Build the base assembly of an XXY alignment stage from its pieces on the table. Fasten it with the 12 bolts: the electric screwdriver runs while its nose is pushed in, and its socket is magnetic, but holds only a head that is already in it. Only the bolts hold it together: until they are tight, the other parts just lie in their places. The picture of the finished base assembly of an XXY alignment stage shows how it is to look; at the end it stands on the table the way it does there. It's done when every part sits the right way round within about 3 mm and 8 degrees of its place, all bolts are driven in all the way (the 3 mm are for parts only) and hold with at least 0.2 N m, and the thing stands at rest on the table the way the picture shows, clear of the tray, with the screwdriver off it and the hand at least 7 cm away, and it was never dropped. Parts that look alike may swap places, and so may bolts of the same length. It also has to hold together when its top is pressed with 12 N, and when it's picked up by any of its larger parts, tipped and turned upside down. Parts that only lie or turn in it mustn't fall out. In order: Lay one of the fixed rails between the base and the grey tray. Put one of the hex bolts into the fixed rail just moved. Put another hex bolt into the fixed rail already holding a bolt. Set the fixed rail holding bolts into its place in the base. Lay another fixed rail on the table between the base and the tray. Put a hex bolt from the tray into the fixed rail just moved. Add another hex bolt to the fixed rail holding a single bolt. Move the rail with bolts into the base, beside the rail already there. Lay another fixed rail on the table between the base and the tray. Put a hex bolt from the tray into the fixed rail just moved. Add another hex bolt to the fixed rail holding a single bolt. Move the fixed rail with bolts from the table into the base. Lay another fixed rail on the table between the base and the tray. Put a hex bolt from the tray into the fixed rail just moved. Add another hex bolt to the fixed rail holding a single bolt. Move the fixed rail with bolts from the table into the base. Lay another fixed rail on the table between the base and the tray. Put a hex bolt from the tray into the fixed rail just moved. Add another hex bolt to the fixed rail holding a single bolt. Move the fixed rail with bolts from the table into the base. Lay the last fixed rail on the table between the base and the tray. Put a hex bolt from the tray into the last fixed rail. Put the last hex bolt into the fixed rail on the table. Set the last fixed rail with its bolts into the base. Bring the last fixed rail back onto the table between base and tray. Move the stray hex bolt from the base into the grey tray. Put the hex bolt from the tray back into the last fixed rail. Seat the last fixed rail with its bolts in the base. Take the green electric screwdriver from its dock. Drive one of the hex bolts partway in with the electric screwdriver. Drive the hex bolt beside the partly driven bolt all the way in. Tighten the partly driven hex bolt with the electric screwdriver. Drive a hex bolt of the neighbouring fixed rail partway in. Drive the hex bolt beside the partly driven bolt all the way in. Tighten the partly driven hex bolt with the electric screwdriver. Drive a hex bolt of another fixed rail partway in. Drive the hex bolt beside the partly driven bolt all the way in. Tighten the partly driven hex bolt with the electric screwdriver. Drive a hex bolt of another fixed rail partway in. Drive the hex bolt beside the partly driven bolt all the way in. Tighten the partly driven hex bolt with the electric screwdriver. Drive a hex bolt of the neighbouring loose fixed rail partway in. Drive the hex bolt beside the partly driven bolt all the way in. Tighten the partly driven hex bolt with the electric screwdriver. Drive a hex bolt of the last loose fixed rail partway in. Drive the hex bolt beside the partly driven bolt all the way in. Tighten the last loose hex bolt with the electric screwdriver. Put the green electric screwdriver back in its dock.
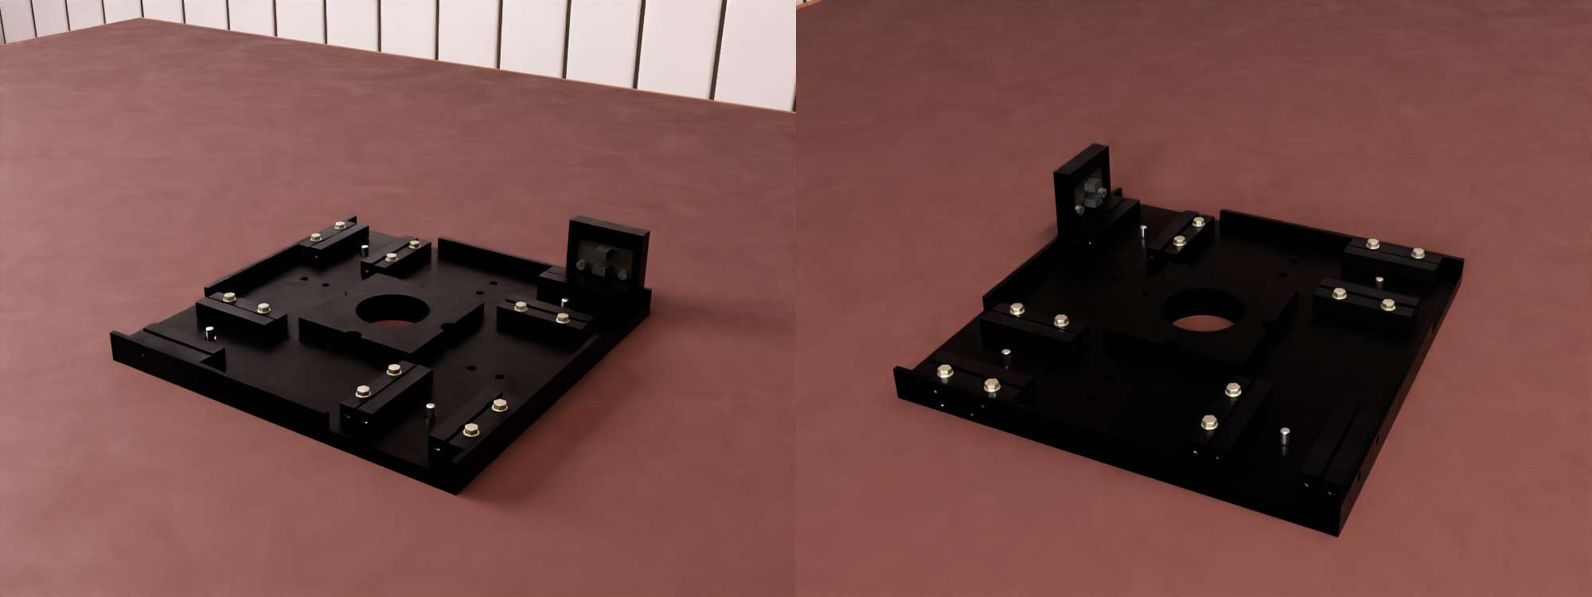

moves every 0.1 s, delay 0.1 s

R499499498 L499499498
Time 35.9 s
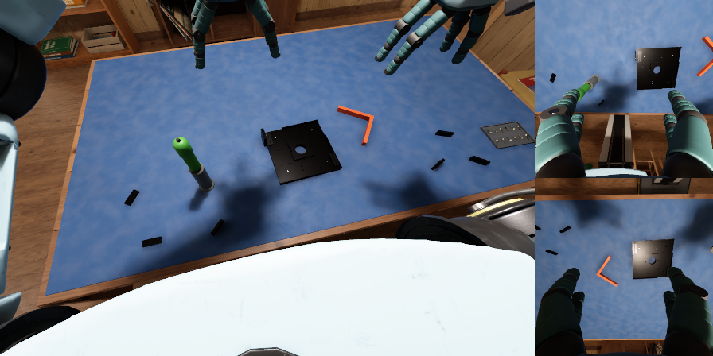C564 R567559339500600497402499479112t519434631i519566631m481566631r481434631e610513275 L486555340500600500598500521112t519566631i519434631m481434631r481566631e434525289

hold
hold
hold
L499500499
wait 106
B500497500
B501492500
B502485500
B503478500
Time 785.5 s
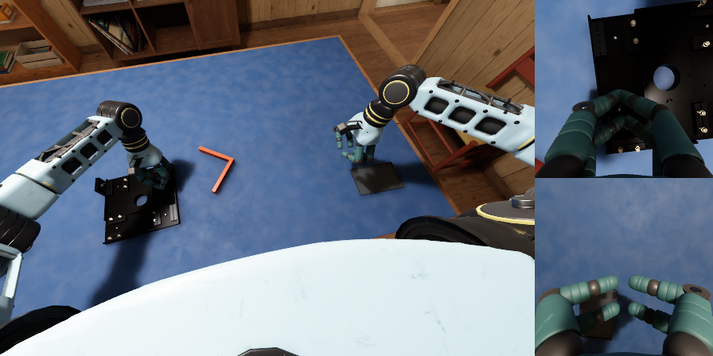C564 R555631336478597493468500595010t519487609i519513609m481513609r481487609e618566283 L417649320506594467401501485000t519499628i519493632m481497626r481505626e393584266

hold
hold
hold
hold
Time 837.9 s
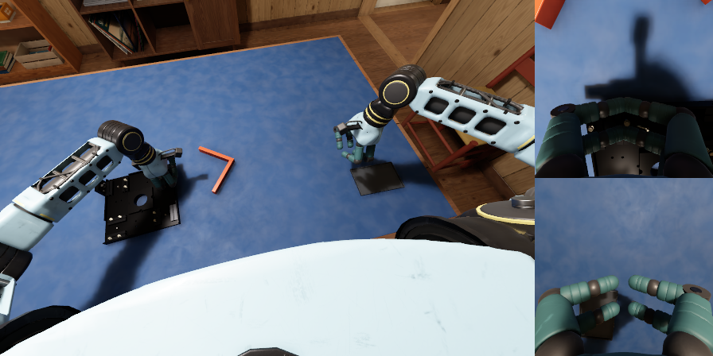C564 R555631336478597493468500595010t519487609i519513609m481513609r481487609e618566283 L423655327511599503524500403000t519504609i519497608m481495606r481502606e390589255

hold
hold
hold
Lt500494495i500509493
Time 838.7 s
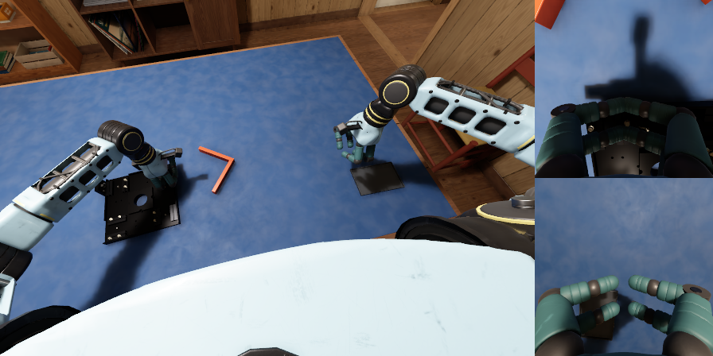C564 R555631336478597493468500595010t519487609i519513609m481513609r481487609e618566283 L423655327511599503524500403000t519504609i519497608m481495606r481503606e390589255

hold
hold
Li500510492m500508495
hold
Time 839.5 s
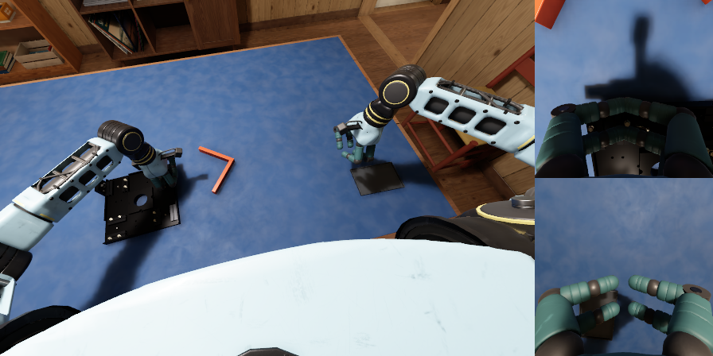C564 R555631336478597493468500595010t519487609i519513609m481513609r481487609e618566283 L423655327511599503524500403000t519504608i519497608m481496605r481503606e390589255

hold
hold
L500500499
L499498499
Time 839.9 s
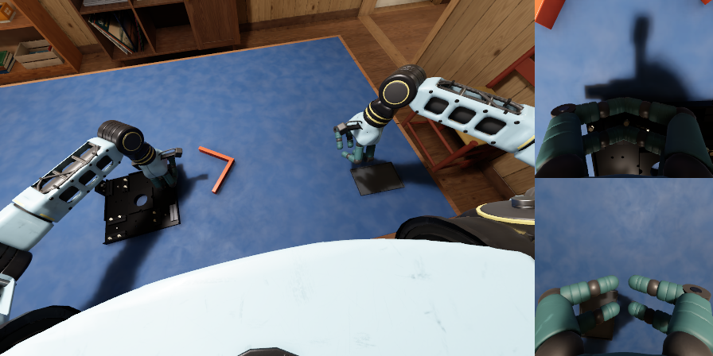C564 R555631336478597493468500595010t519487609i519513609m481513609r481487609e618566283 L423655327511599503524500403000t519504608i519497608m481495606r481503606e390589255

L499496499
L499495499
L500495499m500507495
L500495500r500492494
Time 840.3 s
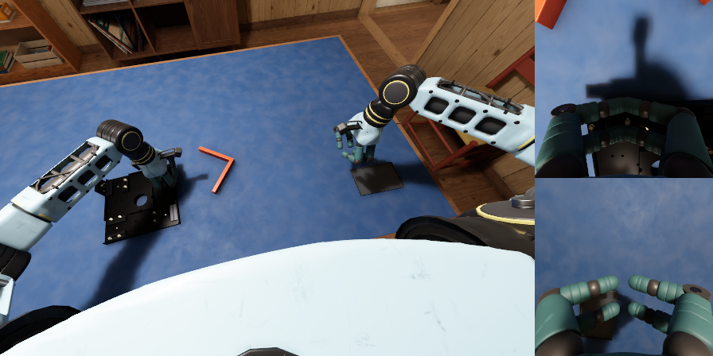C564 R555631336478597493468500595010t519487609i519513609m481513609r481487609e618566282 L423654327511599503524500403000t519504608i519497608m481496606r481503607e390589254

L500496500t500496496i500507494m500505497r500495496
Lt500504498i500497498m500497500r500504499
Lt500512501i500487501m500488503r500513502
L500499499t500512501i500484502m500486503r500515502
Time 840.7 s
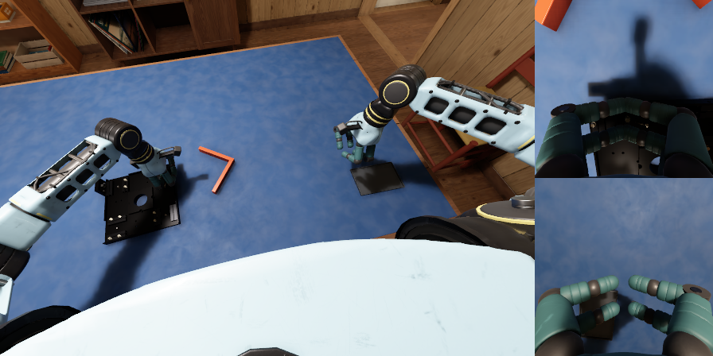C564 R555631336478597493468500595010t519487609i519513609m481513609r481487609e618566282 L423653327511599503524500403000t519505608i519497607m481495606r481504607e390589254

Lt500511501
Li500493501
Lt500503500
hold
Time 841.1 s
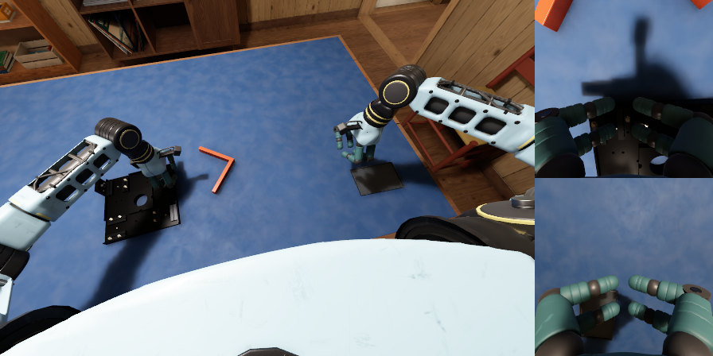C564 R555631336478597493468500595010t519487609i519513609m481513609r481487609e618566282 L423653327511599503524500403022t519519609i519481609m481482609r481518609e390589254

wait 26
L500500499500499500500
L500501499500498500500
L500502500500497500500
L500503500501496500500
L500504500
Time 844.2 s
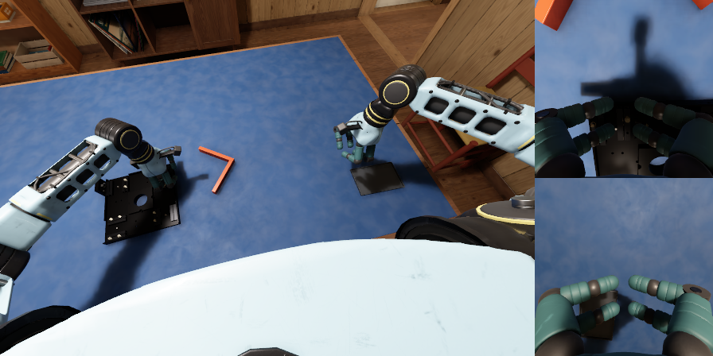C564 R555631336478597493468500595010t519487609i519513609m481513609r481487609e618566282 L423654328511599503526500403022t519519609i519481609m481481609r481519609e390589254

L500504499500497500500
L500504499
hold
hold
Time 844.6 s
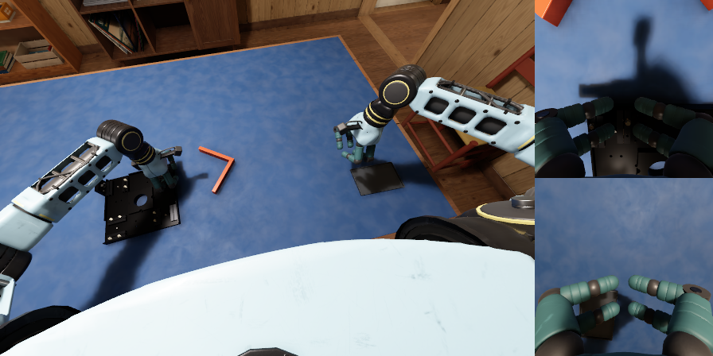C564 R555631336478597493468500595010t519487609i519513609m481513609r481487609e618566282 L423655328511599503529500404022t519519609i519481609m481481609r481519609e390590254

hold
Lt500495500i500505500m500505500r500495500
hold
Lt500495500i500505500m500505500r500495500
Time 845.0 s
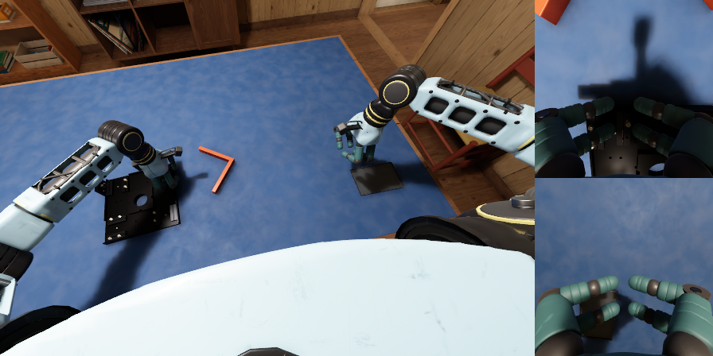C564 R555631336478597493468500595010t519487609i519513609m481513609r481487609e618566282 L423655328511599503529500404016t519516609i519484609m481484609r481516609e390590254

Lt500499500i500501500m500501500r500499500
Lt500498499i500504498m500504498r500496498
Lt500497498i500505497m500505497r500495497
Li500505497m500506497r500495497
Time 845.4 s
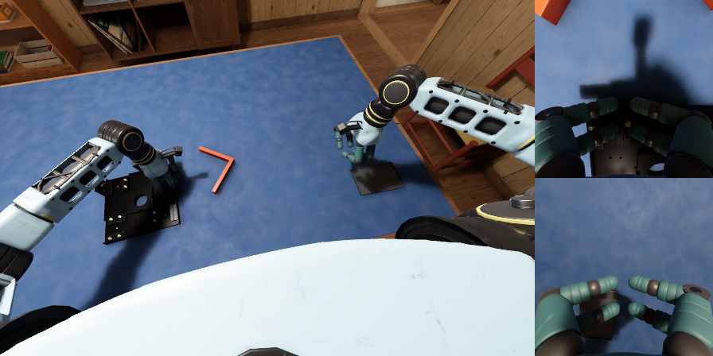C564 R555631336478597493468500595010t519487609i519513609m481513609r481487609e618566282 L423655328511599503529500404011t519513608i519487609m481487609r481513609e390590254

Lm500504498
Lt500498500i500503499m500504498r500496498
Lt500498499m500505497r500495497
Lt500498499i500503499m500506497r500494497
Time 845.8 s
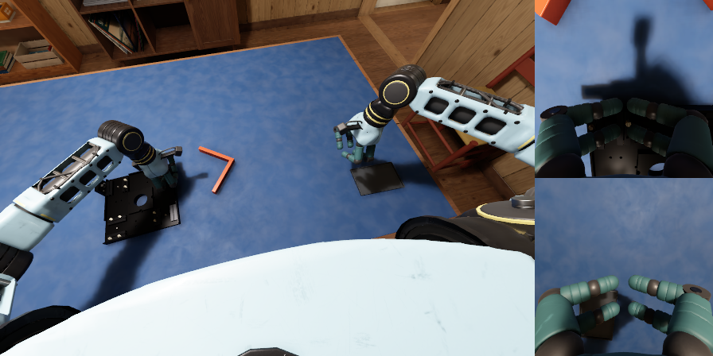C564 R555631336478597493468500595010t519487609i519513609m481513609r481487609e618566282 L423655328511599503529500404002t519510607i519492606m481489608r481512608e390590254

Lt500501502i500497503m500500501r500500501
Lr500500502
hold
Lt500501501m500499502
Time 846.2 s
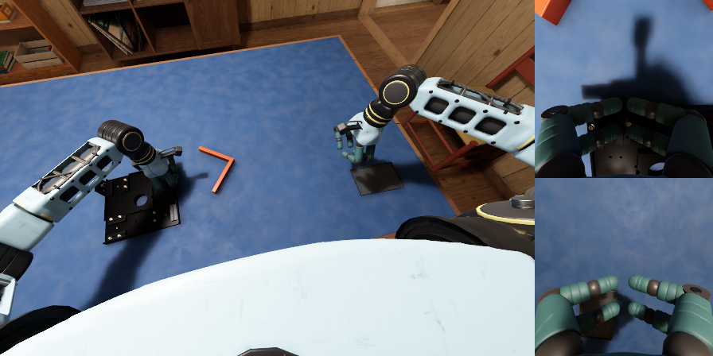C564 R555631336478597493468500595010t519487609i519513609m481513609r481487609e618566283 L423655328511599503529500404006t519511609i519489609m481488609r481512609e390590255

hold
Lm500500501r500500501
hold
hold
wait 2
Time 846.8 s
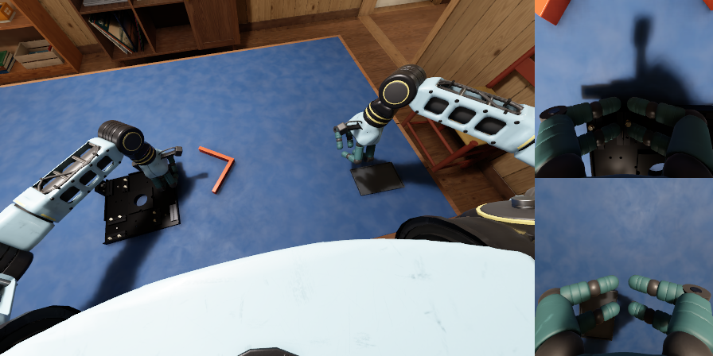C564 R555631336478597493468500595010t519487609i519513609m481513609r481487609e618566283 L423655328511599503529500404006t519511609i519489609m481488610r481512610e390590254

Lt500499500i500501500m500502499r500498499
Lt500498498i500503498m500504497r500496497
Lt500497498i500505497m500506496r500494496
Lt500497498i500505497r500493496
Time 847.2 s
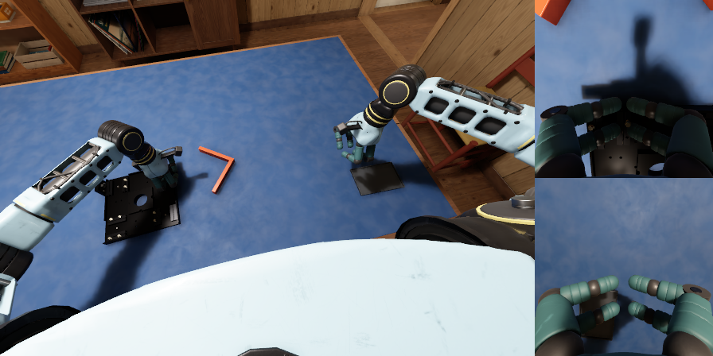C564 R555631336478597493468500595010t519487609i519513609m481513609r481487609e618566283 L423655328511599503529500404004t519510608i519490608m481488609r481512609e390590254

Li500504497m500507495r500493495
Lt500501502i500497502m500502500r500498500
hold
hold
